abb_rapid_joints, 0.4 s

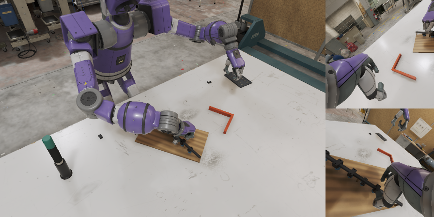R joints 99 23 -74 69 98 -65 -56, 564 -9 812, 1 -1 -100, -4 100 -1, 19, tips 17 23 106, 17 71 107, 7 44 74, -10 40 66. L joints 41 62 9 116 65 -83 10, 481 370 932, 0 0 -100, -99 17 0, 20, tips 16 -23 106, 17 -71 107, 6 -44 74, -10 -41 66. Torso joints 369. Base. Camera 1004 -459 1596, -57 44 -69, 61 80 1
T_ROB_R: MoveAbsJ [98.5,23.3,-74.4,69.4,98.4,-65.4,-56.1], vmax, fine, tool0;
T_ROB_R: g_MoveTo 18.9;
T_ROB_R: Set_thumb [16.7,23.3,106.5];
T_ROB_R: Set_index [17.0,70.5,107.3];
T_ROB_R: Set_middle [6.5,43.8,73.8];
T_ROB_R: Set_ring [-10.3,39.9,66.0];
T_ROB_L: MoveAbsJ [41.4,62.2,8.8,115.7,64.7,-82.6,10.2], vmax, fine, tool0;
T_ROB_L: g_MoveTo 19.9;
T_ROB_L: Set_thumb [16.4,-22.6,105.9];
T_ROB_L: Set_index [16.7,-71.4,107.4];
T_ROB_L: Set_middle [6.2,-43.6,74.4];
T_ROB_L: Set_ring [-9.8,-40.6,65.5];
Set_torso [369.1];
Set_base [0.0,0.0,0.0];

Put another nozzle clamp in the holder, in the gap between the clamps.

T_ROB_R: MoveAbsJ [101.3,31.3,-73.1,83.3,103.3,-72.8,-57.6], vmax, fine, tool0;
T_ROB_R: Set_thumb [16.6,23.5,106.5];
T_ROB_R: Set_index [17.0,70.5,107.4];
T_ROB_R: Set_middle [6.6,43.9,73.9];
T_ROB_R: Set_ring [-10.3,39.8,65.4];
T_ROB_L: MoveAbsJ [41.5,62.2,8.8,115.7,64.7,-82.7,10.2], vmax, fine, tool0;
T_ROB_L: Set_index [16.6,-70.7,107.3];
T_ROB_L: Set_middle [6.2,-43.6,74.5];
T_ROB_L: Set_ring [-9.8,-40.6,65.6];
